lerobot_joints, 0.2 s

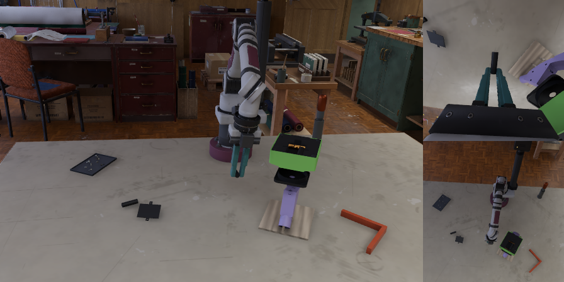R joints 6 38 81 -27 77 -27, 448 -71 159, -7 -8 -99, -3 100 -8, 13. Camera 1390 -289 674, -91 14 -40, 14 99 3
{"j1.pos": 6.3, "j2.pos": 37.9, "j3.pos": 80.6, "j4.pos": -27.0, "j5.pos": 76.9, "j6.pos": -26.9, "grip.pos": 16}

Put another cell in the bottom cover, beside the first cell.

{"j1.pos": 3.7, "j2.pos": 35.1, "j3.pos": 75.3, "j4.pos": -30.0, "j5.pos": 85.2, "j6.pos": -22.9, "grip.pos": 9}
